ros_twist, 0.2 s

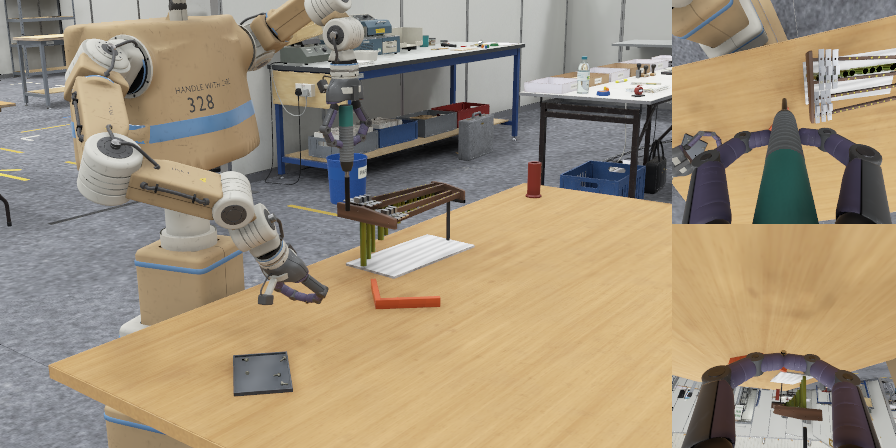R 394 -186 60, 12 63 -77, -99 12 -6, 0, tips 0 -7 129, 0 6 130. L 353 95 301, 0 0 -100, 42 91 0, 24, tips 0 21 130, 0 -19 131. Base. Camera 1088 -1554 640, -40 87 -27, 91 41 -3

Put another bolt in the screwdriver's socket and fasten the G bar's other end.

right_twist: {linear: {x: -0.019, y: 0.123, z: 0.027}, angular: {x: 0.58, y: 0.88, z: -0.90}}
right_gripper: {position: 0.000}
right_thumb: {thumb_x: 0.000, thumb_y: 0.000, thumb_z: 0.000}
right_index: {index_x: 0.000, index_y: 0.000, index_z: 0.000}
left_twist: {linear: {x: 0.000, y: 0.000, z: 0.000}, angular: {x: 0.00, y: 0.00, z: 0.00}}
left_gripper: {position: 0.009}
left_thumb: {thumb_x: 0.000, thumb_y: 0.000, thumb_z: 0.000}
left_index: {index_x: 0.000, index_y: 0.000, index_z: 0.000}
cmd_vel: {linear: {x: 0.000, y: 0.000}, angular: {z: 0.00}}
